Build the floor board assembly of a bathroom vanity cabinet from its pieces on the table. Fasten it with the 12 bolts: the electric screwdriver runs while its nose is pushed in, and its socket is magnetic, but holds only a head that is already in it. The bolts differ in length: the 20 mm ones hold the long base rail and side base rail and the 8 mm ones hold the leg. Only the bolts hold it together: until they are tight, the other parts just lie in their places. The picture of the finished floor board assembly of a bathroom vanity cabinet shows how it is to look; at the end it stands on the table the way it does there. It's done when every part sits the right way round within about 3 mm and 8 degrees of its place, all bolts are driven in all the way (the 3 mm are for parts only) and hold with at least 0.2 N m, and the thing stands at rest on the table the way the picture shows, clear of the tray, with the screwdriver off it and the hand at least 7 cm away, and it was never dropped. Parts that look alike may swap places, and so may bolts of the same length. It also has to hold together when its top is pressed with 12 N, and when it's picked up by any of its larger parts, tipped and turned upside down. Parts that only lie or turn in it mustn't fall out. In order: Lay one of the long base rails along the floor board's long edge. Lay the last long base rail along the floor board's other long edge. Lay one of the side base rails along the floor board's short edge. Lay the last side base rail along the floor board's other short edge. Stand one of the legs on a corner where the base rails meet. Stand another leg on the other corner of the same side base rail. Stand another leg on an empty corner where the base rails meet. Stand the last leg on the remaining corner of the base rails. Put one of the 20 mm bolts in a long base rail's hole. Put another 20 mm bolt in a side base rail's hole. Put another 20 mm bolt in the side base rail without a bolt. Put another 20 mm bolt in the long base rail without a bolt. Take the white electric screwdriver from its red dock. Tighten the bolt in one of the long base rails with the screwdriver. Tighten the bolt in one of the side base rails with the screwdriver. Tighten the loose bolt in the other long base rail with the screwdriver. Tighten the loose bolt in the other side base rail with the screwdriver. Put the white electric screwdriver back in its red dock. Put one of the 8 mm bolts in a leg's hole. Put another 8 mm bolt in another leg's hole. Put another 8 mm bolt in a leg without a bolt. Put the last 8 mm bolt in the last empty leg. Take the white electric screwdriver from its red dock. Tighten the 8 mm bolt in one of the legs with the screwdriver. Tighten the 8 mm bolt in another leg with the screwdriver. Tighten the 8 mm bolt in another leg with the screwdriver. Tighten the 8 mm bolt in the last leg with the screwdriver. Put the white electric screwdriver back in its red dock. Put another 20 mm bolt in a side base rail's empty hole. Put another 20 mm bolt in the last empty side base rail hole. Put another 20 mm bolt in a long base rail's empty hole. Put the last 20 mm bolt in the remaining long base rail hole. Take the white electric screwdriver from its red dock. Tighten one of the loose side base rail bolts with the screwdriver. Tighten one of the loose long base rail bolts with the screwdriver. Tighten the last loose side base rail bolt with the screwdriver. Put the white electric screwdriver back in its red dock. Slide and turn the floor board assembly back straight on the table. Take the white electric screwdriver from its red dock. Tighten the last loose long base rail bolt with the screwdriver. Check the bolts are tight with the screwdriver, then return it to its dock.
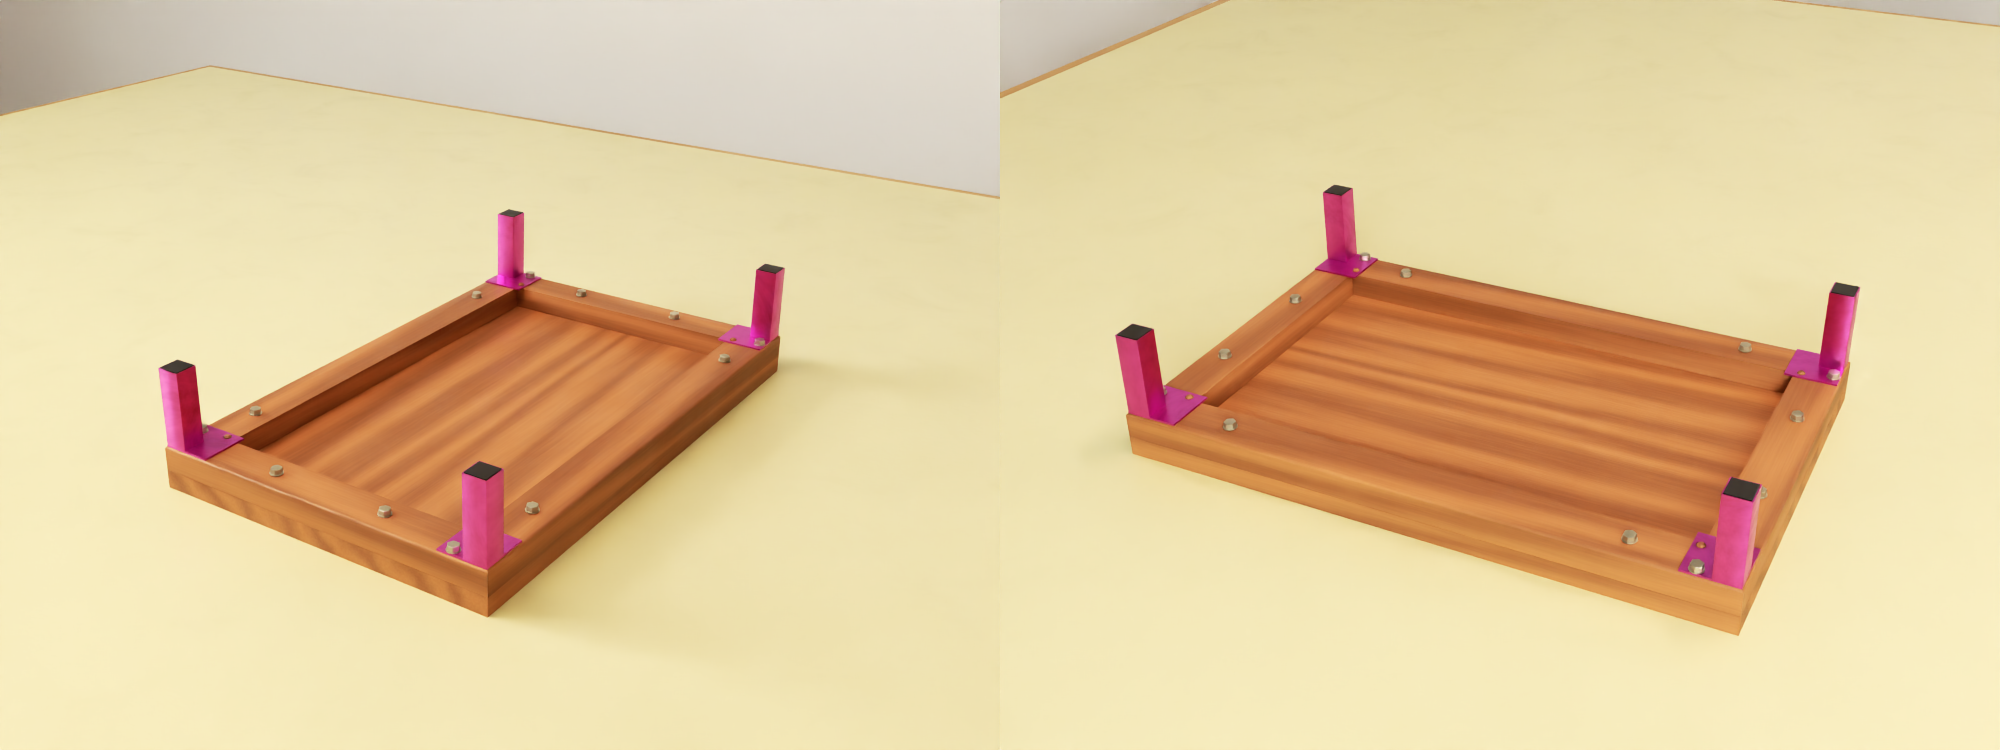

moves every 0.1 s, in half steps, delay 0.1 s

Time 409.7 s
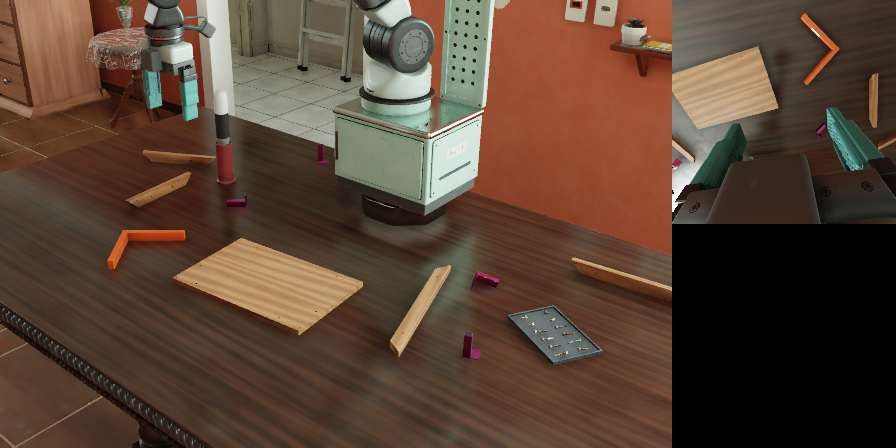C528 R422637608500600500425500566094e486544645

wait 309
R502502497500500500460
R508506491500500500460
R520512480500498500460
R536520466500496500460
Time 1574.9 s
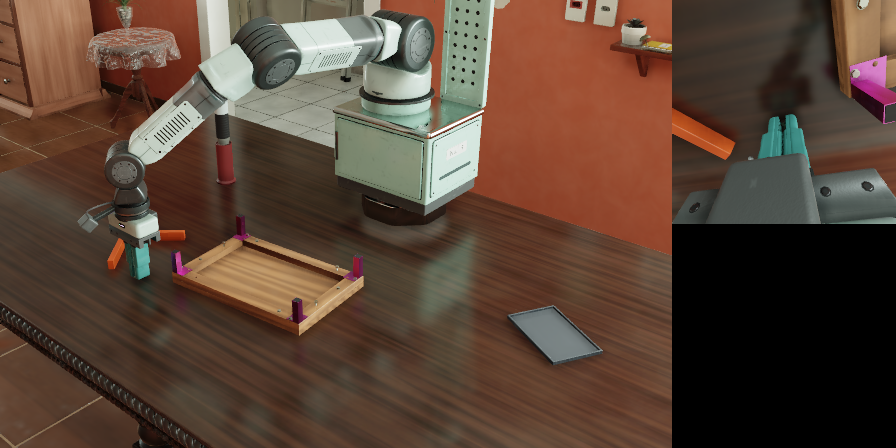C528 R402713588499600500575501434006e467608605

hold
R500502500
R500504500
hold
R500502500
R499502502
R499504502
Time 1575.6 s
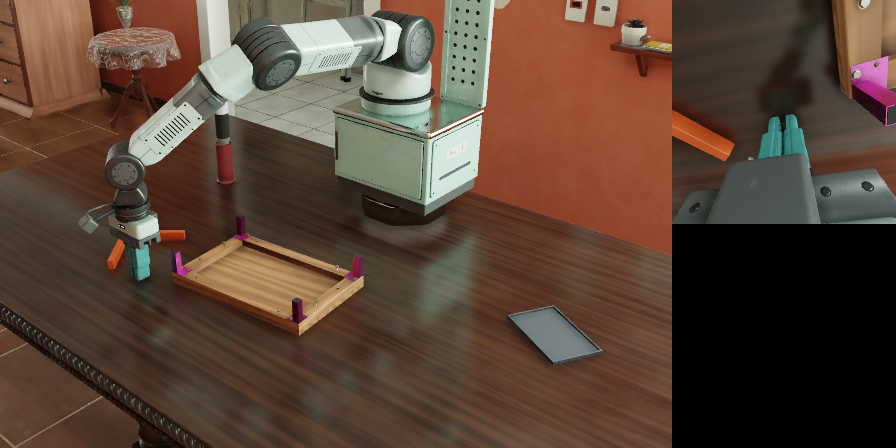C528 R402714588499600500575501434006e467609605

hold
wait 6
R501500498500500500506
hold
hold
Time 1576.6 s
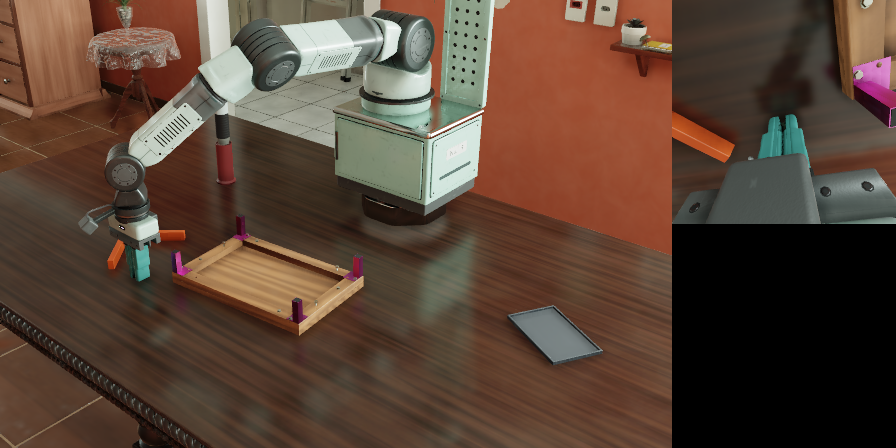C528 R402714588499600500575501434006e467609605

hold
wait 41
R500498500
R500494500
R500488500
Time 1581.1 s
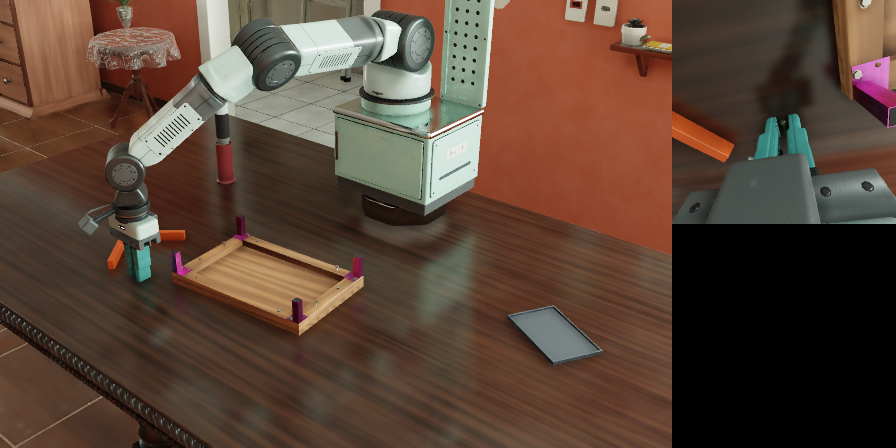C528 R402714588499600500575501434012e467609605

R500484500500498500500
R500482500501492498500
R502480501502488497500
R502486501504480498500
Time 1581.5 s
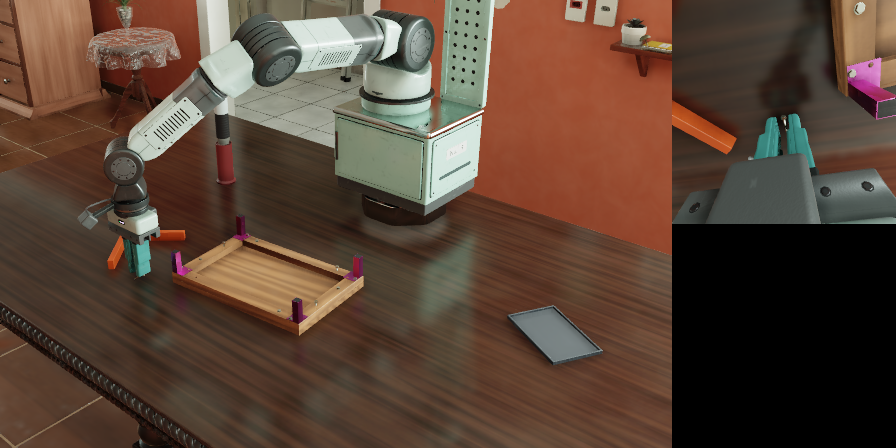C528 R402711588500600501578501437012e467607605

R502492501507472497500
R502496501508466495500
R501496503508464495500
R501498506508462495500
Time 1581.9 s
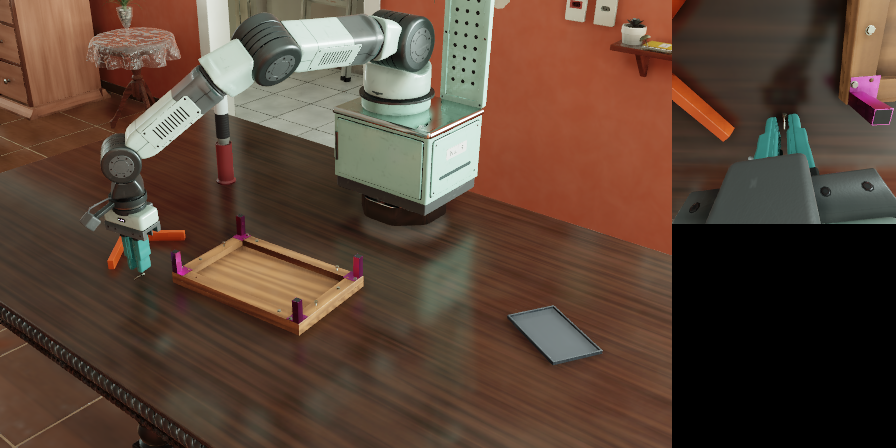C528 R403709588502600506589501454012e467607605

R502498504507462497503
R501498506508462498500
R501496503508462498500
R499496504510462499500
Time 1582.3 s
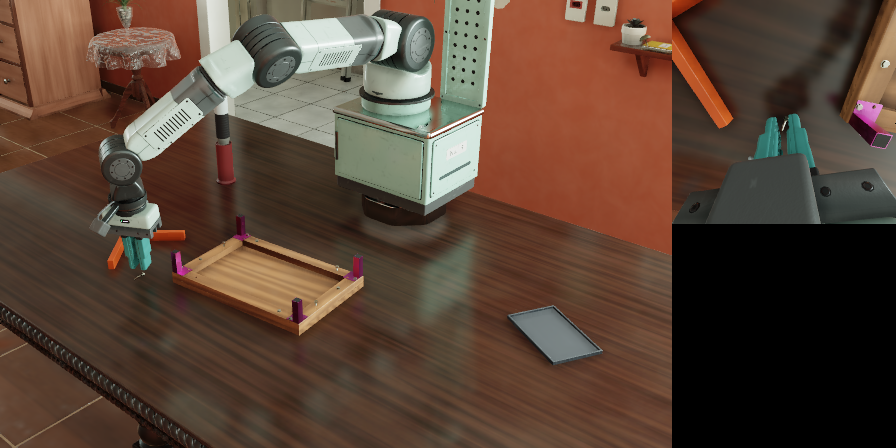C528 R403708589502599512598501480015e467607605

R501496503510462499496
R499498504510462499500
R498498503509462501500
R498498503509462501500
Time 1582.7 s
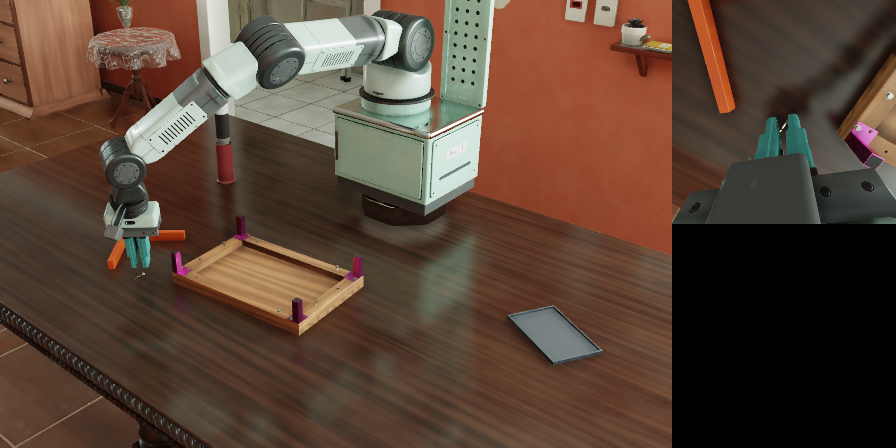C528 R403708590498598519600501508011e469608604

R499496502509462501500
R498496503508462503500
R498496503508462503500
R498498503508462503503
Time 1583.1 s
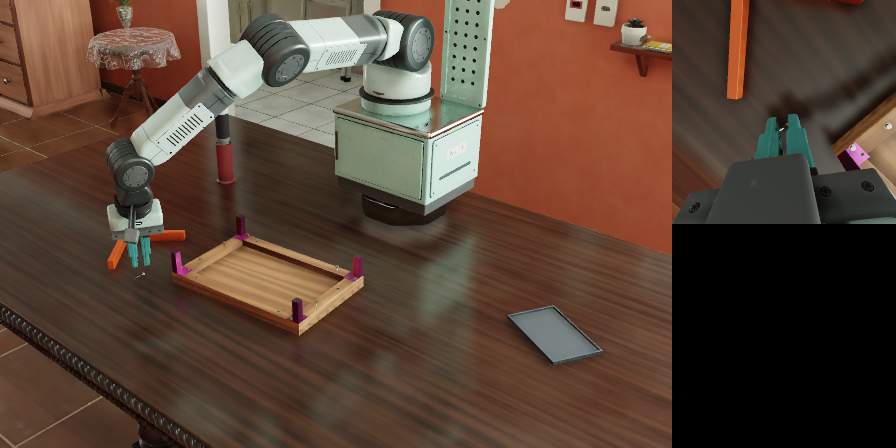C528 R403707591491597523594501535011e471606602

R499498502508462505500
R499496502508462505500
R496494502508462505496
R496496502507462504500
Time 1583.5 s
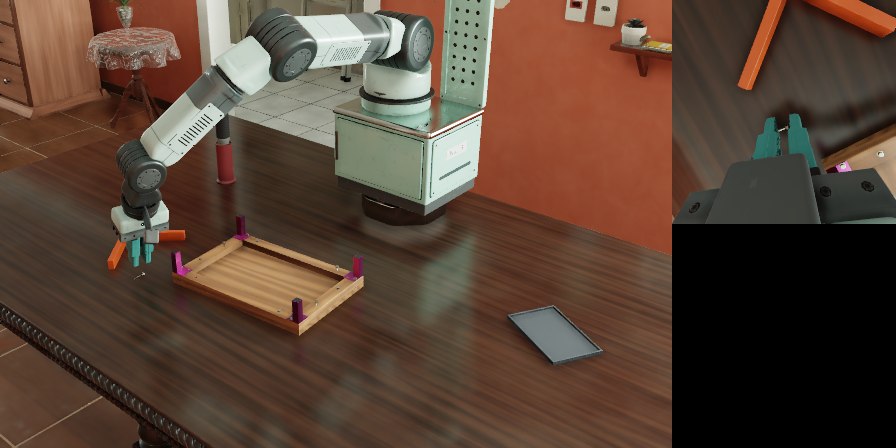C528 R402706591481595525581501559014e474603600

R498496499506462506500
R498496499506462506500
R498496499505464508500
R498496499505462508500
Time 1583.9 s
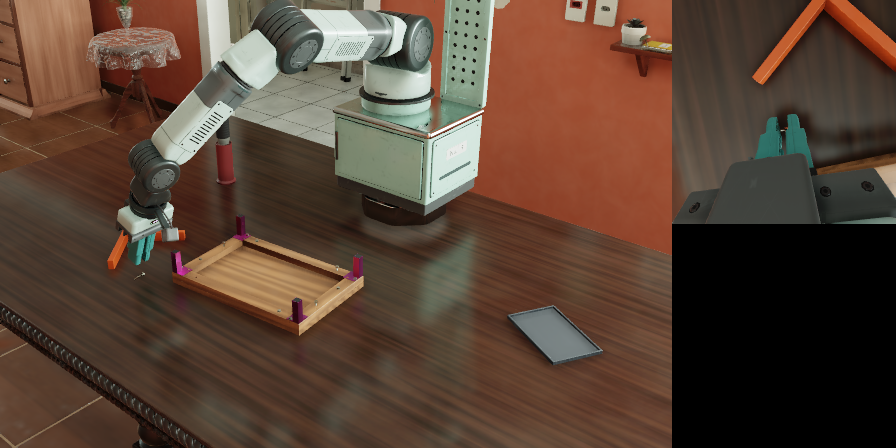C528 R402706592471593522562500579010e477599599

R498496499506462509500
R497498501505462508500
R497496498503462509500
R497496498503462509500
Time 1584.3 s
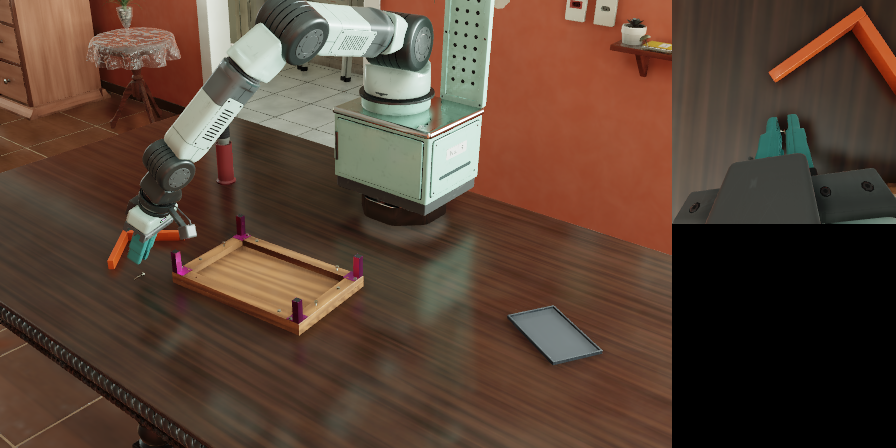C528 R401705591460590516538500593010e480595598

R499498497502462508500
R498496499502462508500
R498496499502462508500
R499496494502462508500
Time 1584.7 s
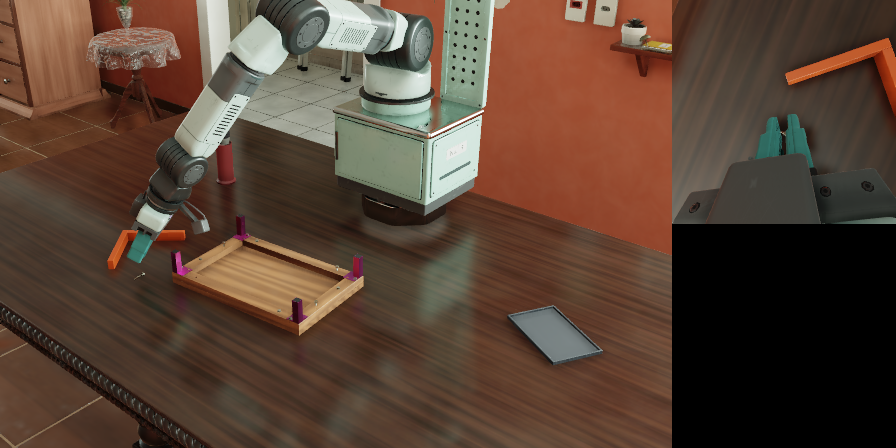C528 R401704591451587505511500599010e480591599

R498496496499462509500
R501496496499462509500
R499496497499462509500
R501496496497462508500
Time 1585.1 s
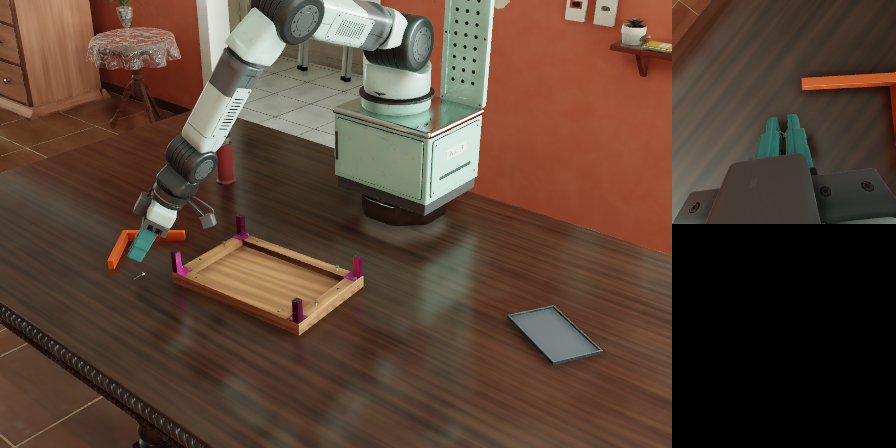C528 R401703590446584491483500599010e478587603

R499496497497462508500
R501496496496462509500
R502496494495462508500
R503496495496462507500
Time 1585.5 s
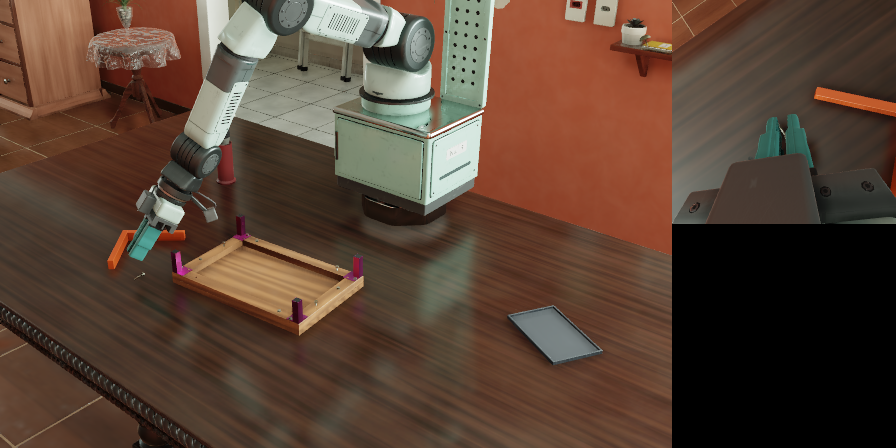C528 R401703589446580475458500591010e473585608

R502496497496462507500
R503498495494462506500
R502500497494466506500
R505506496494470506500
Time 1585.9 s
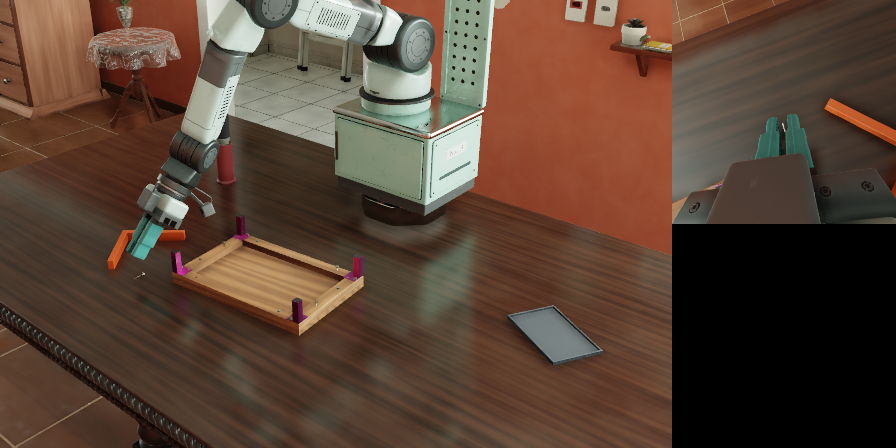C528 R401702589452577458435500576010e466584616

R504516498495478504500
R503524499499486502500
R501526498500494500500
R500522500
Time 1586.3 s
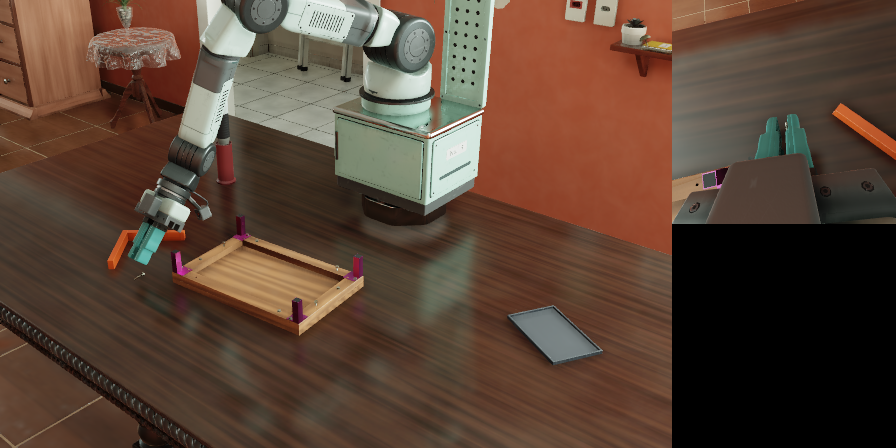C528 R402706588456575450425500566010e462587620

R501516503
hold
hold
hold
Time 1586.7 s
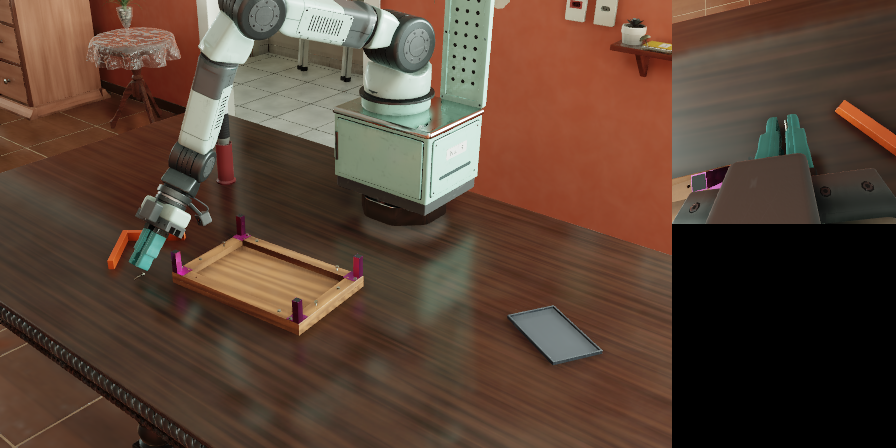C528 R402708588456575450425500566010e461590619

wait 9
R500502500
R500504500
R500508500
R500512500
R501514498
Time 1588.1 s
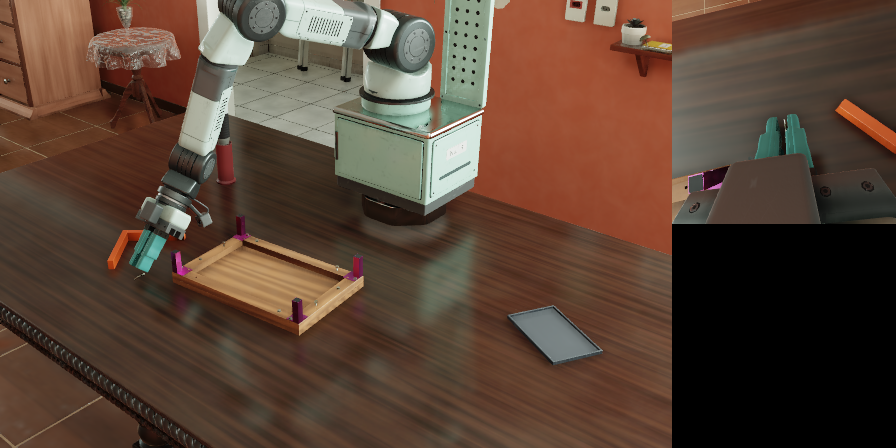C528 R402710588456575450425500566010e460591619

R501512498e501512491
R500508500
R500506500
R500504500
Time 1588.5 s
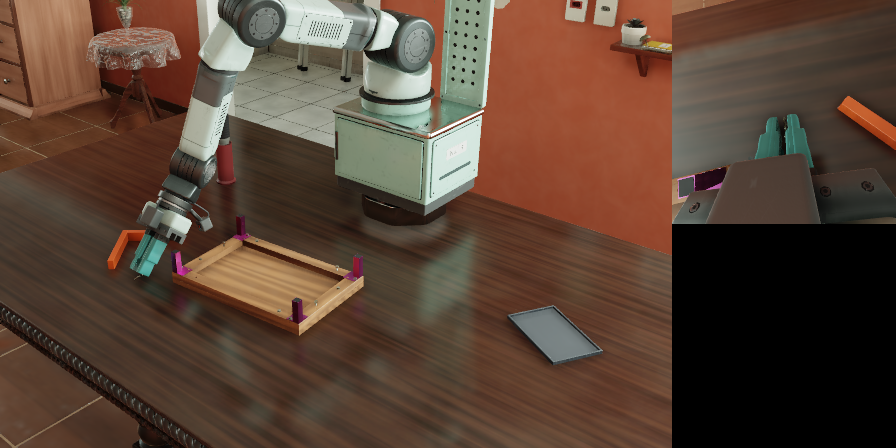C528 R402712588456575450425500566010e460593618

hold
hold
R501500498500500500497
R501500498500500500497
R500500500500500500497
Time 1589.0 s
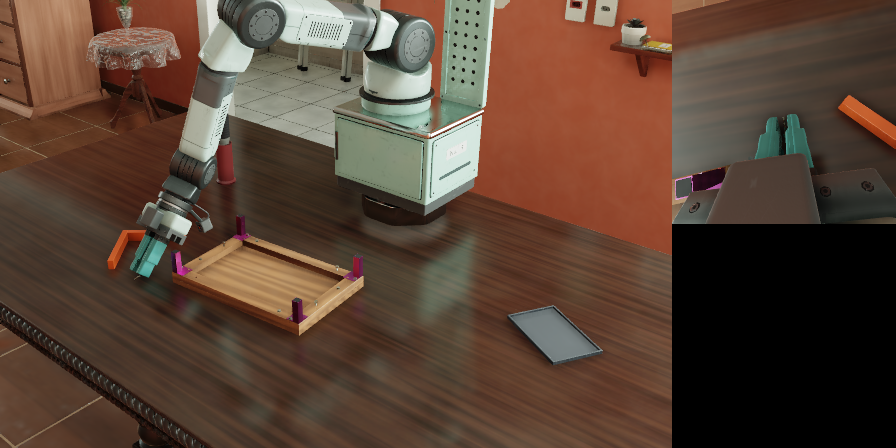C528 R402712588456575450425500566007e460594618

hold
hold
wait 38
R500494500
R500488500
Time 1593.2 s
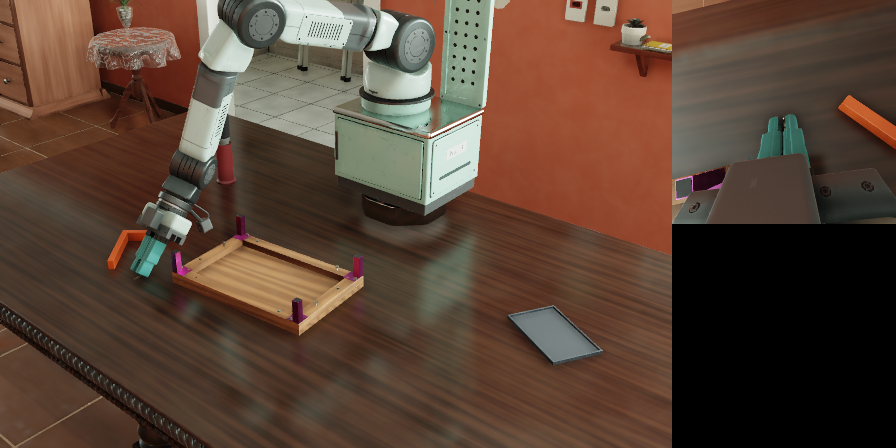C528 R402712588456575450425500566006e460594618

R500478500498502499500
R500470500496504495500
R503464499494510491500
R507464500492516487500
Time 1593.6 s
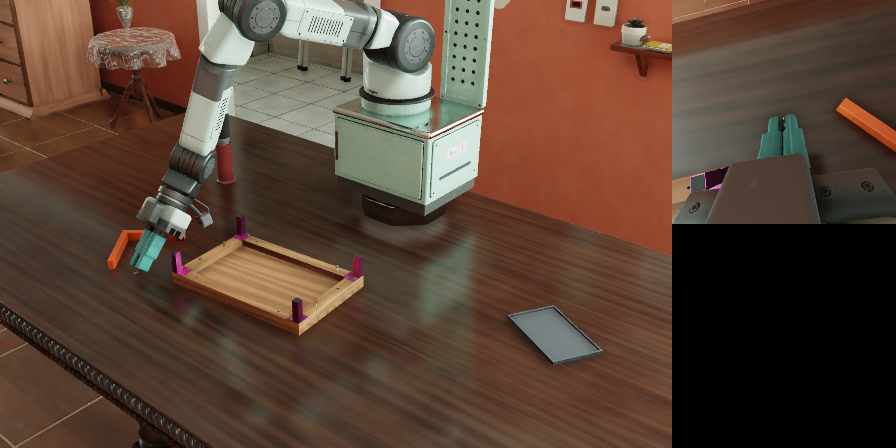C528 R402708588457575449426502567006e461590619

R511468498487522484500
R510474499485526483500
R513478499483528482500
R514478497482528481500
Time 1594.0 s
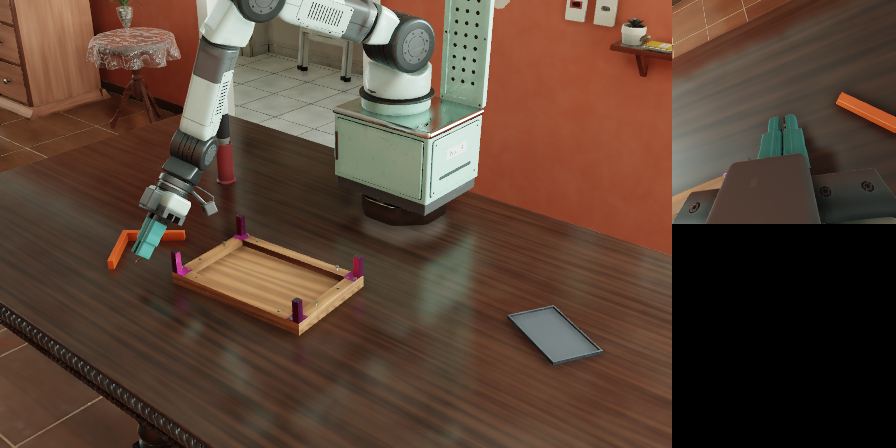C528 R404702588457575449437515576006e461583624

R514486500483528479500
R514488497483528479500
R514490497483526482500
R513490499483526482500e501488510
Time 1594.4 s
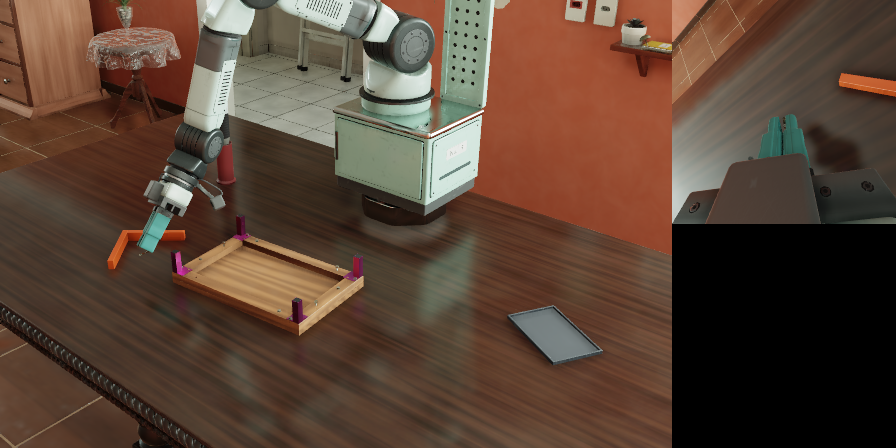C528 R407698587457574449457533584006e460579629

R513492499484528480500
R513492499484528480500
R513492499483528482500
R514494497483526482500
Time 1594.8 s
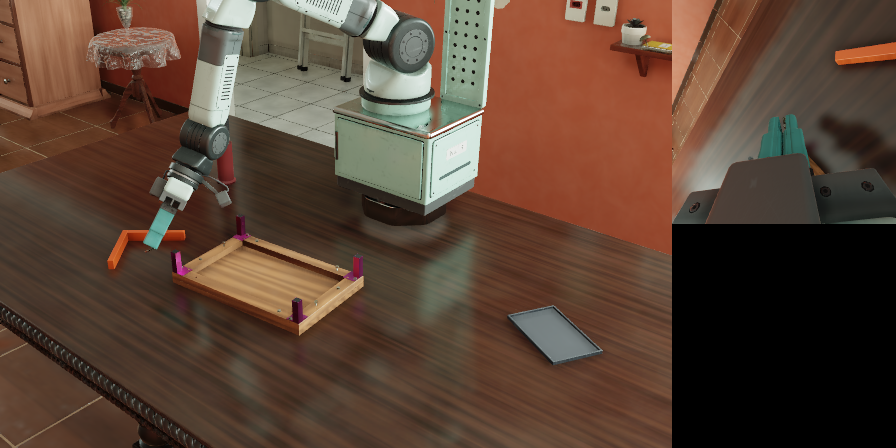C528 R410696587457574449480548586006e460576631

R515494495484526480500
R514492497484526480500
R513492499483528479500
R514494500483528479500
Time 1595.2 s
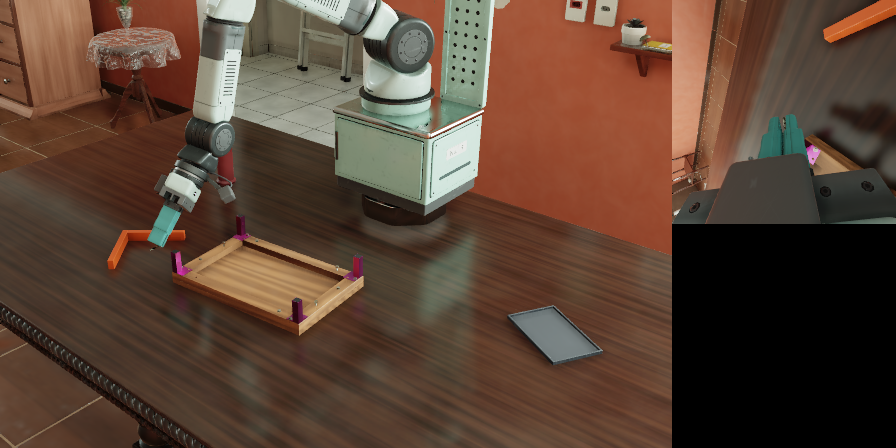C528 R413695586457574448503559581006e460575634

R514496497484526480500
R514496497483526482500
R516496498483526482500
R514496500484528480500
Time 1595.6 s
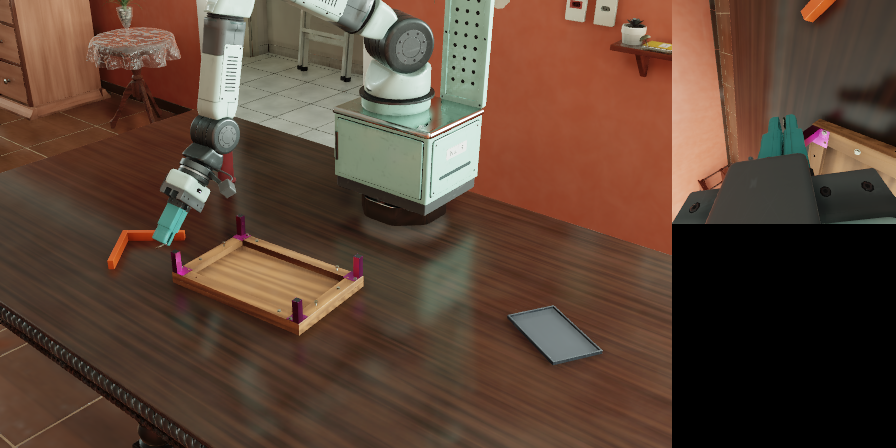C528 R416694586457574448527566570006e458574638

R513496499484528480500
R516496498483528479500
R516498498484526480500
R514498497485528479500
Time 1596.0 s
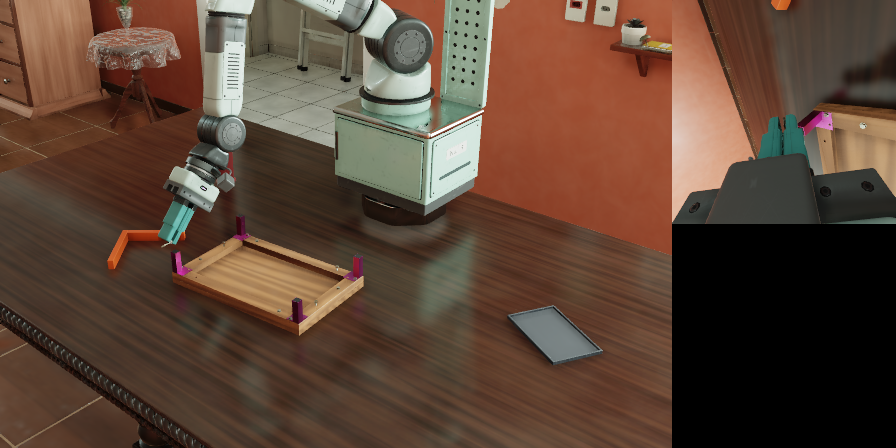C528 R419693586457573447549568555006e457573641

R514498497484528480500
R516496498484528480500
R516498498484526480500
R514498497483526479500
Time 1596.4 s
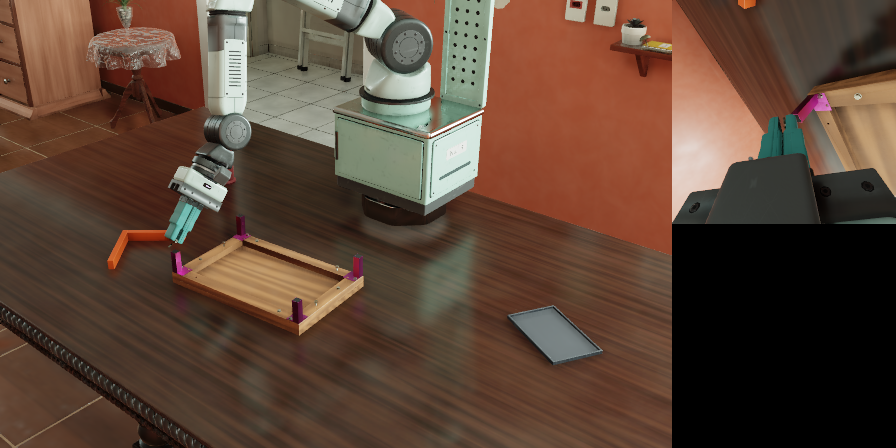C528 R422692585457574448568564535006e456573644

R516500498483528479500
R514500500485528479500
R516500498485526479500
R514500497484526480500
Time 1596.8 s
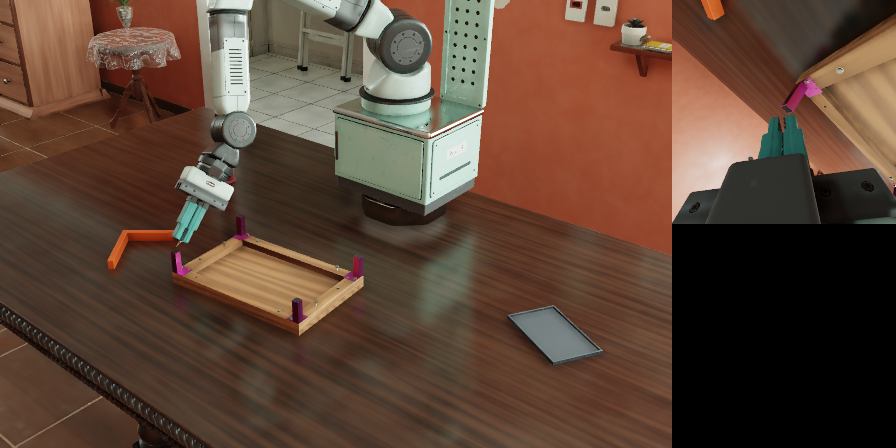C528 R425692585458574448582556513006e455574648

R516500498484528480500
R516502498485528479500
R516502498485528479500e495506508
R516502498484528480500
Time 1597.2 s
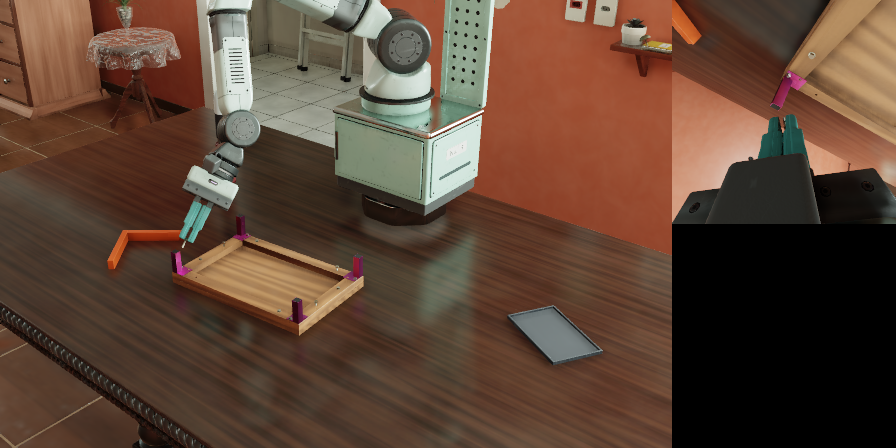C528 R428692584459574448590543490006e453575651

R517504499484526480500
R516508501485528479500
R516508498485528479500
R516510498485528479500
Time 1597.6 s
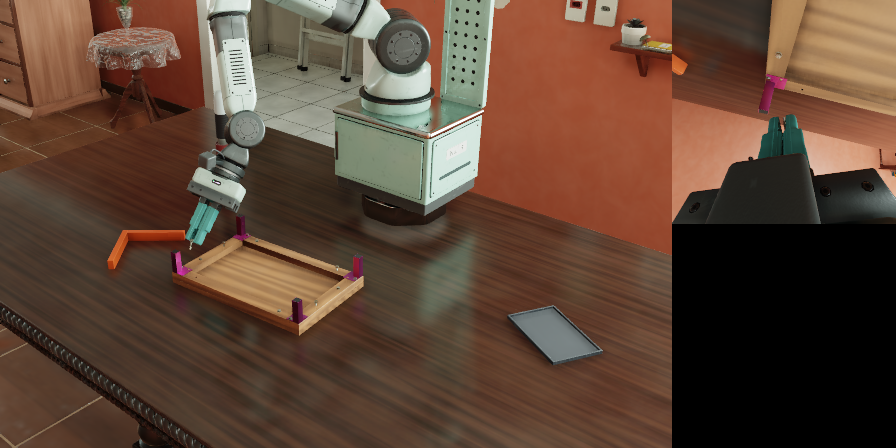C528 R431693584459575448591527468006e451578654

R516516498487526480500
R516520498486524481500
R514524497488520485500
R508526498490516489500
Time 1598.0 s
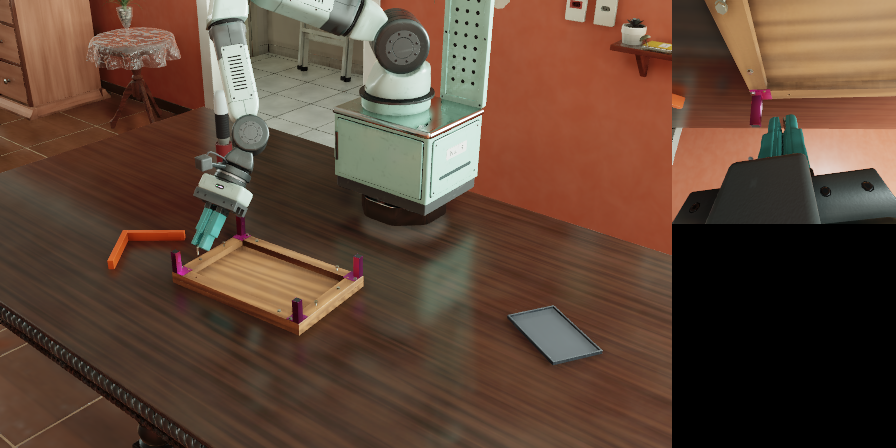C528 R434696584460575448586510449006e448583658

R502528497494510494500
R499530497498506496500
R498524496
R499514497
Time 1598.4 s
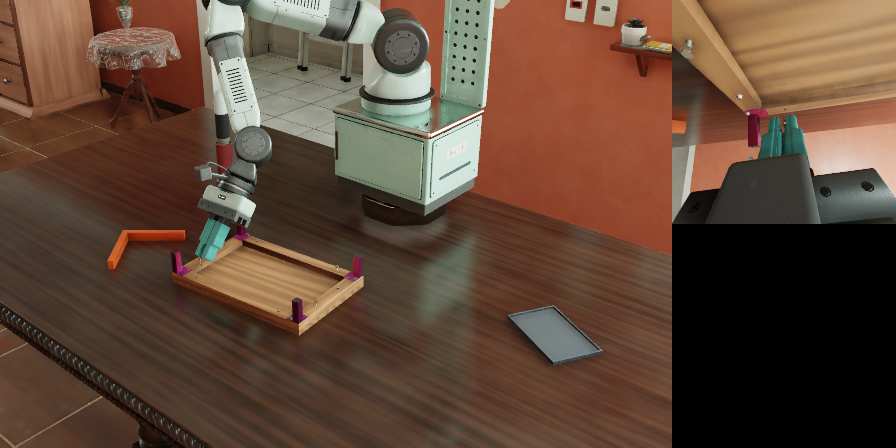C528 R435702583460575448581502442006e445591659

hold
R500502500
hold
hold
hold
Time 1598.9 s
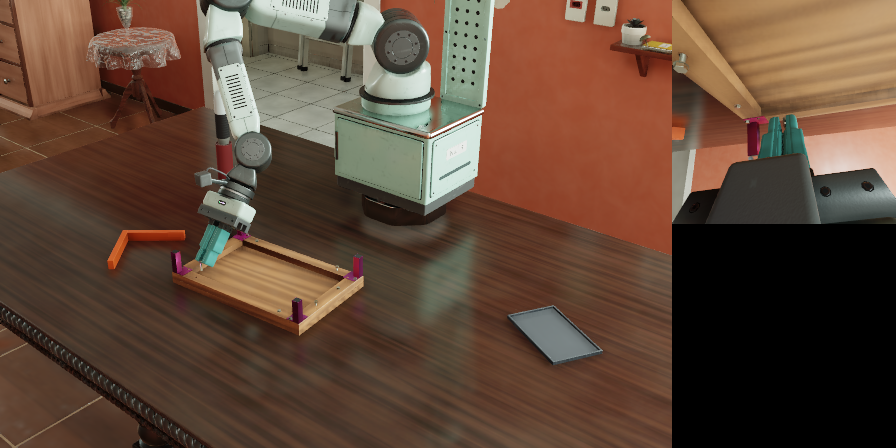C528 R435704583460575448581502442006e444593658

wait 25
R498502499
R496502495
R497502493497500501500
R497502493
R496502495
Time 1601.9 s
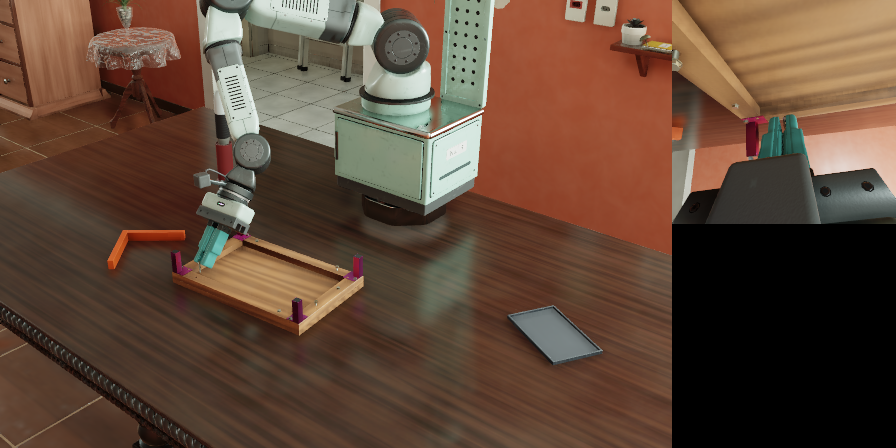C528 R435704582460575447581502442006e444594658

R495502492
R495502492497500501500
R497502493
R496500495
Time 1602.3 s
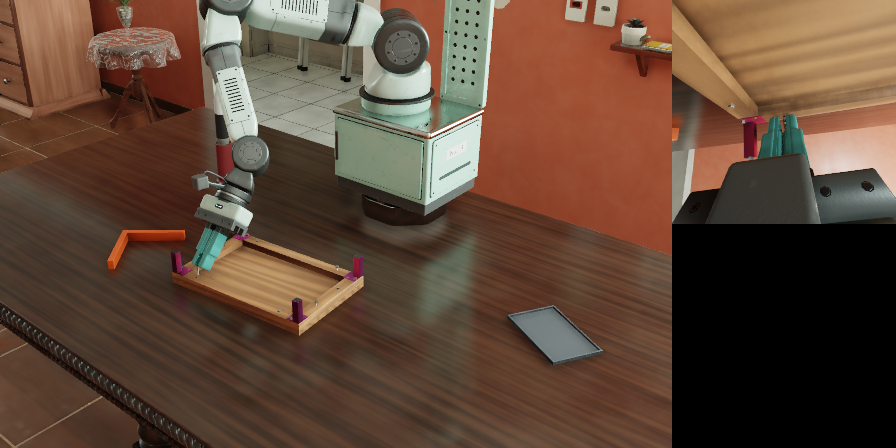C528 R434705581460574446581501441006e444595658

R496500495499500502500
R498500496
hold
hold
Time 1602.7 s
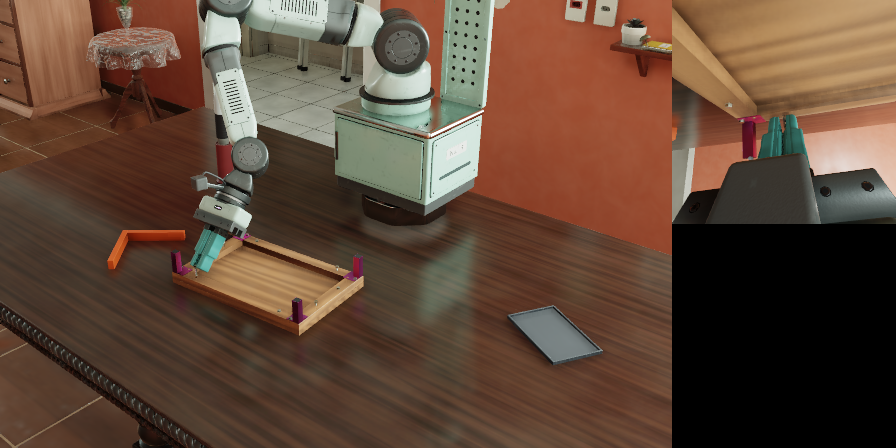C528 R433705580459573446581502441006e443596658

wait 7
R500500500501498498500
R497500501501494498500
R497500501501494498500
R497500501502494497500
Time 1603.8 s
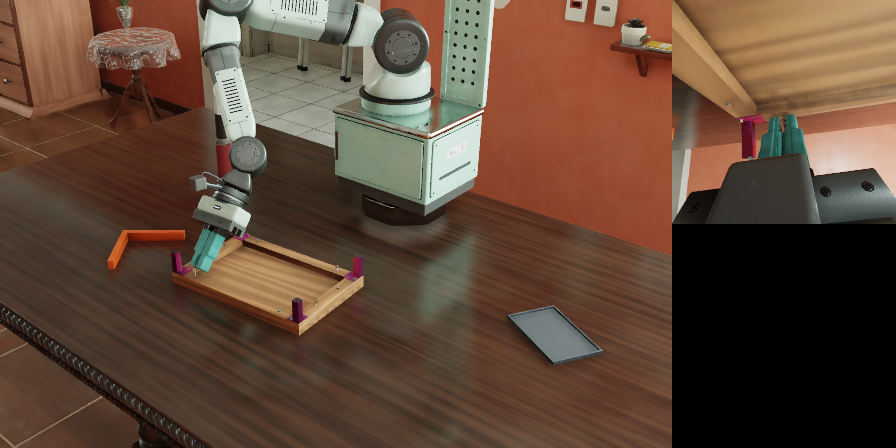C528 R433705580461574445582501443006e443595658

hold
hold
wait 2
Re497506508
hold
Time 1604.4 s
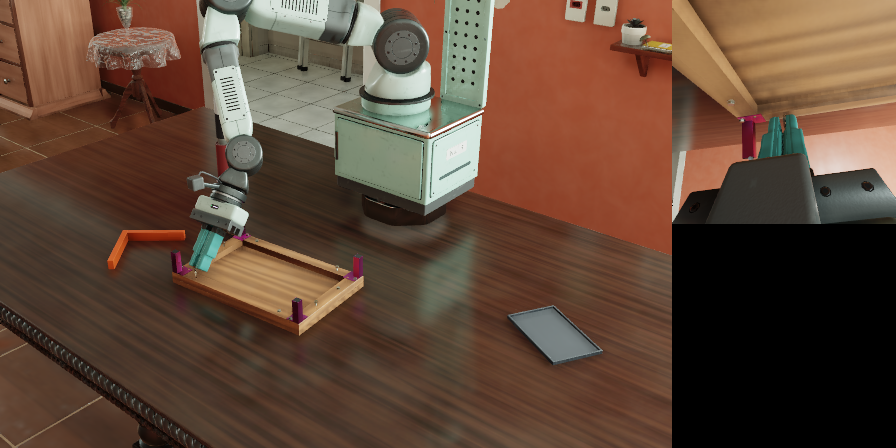C528 R433705580463575445584501445006e444594658

hold
hold
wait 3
R500502500
hold
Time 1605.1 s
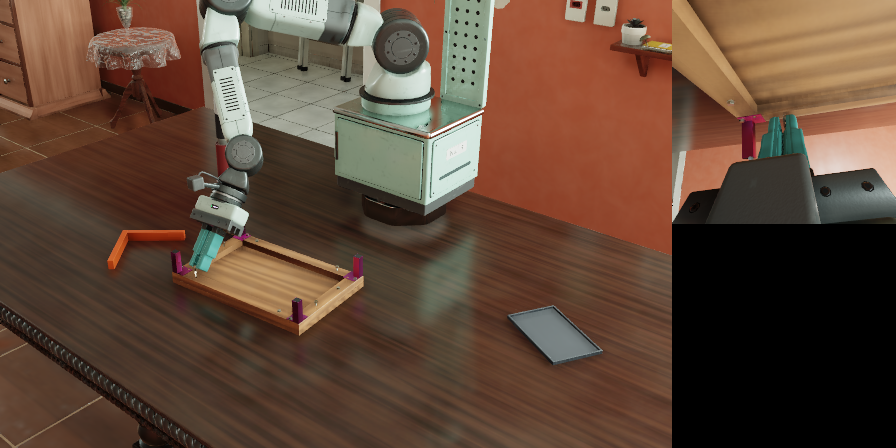C528 R433705580463575445584501445006e443595659

R500502500
R500502500
hold
R500502500
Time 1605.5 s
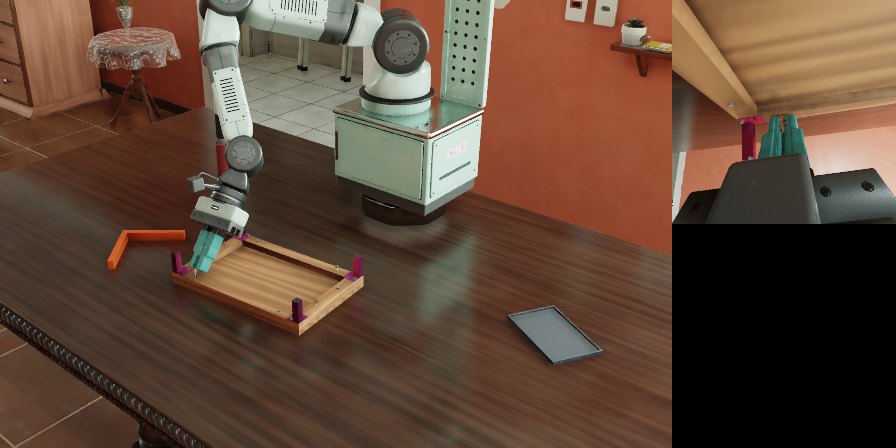C528 R433705580463575445584501445006e443596659

R500502500
hold
R500504500
hold
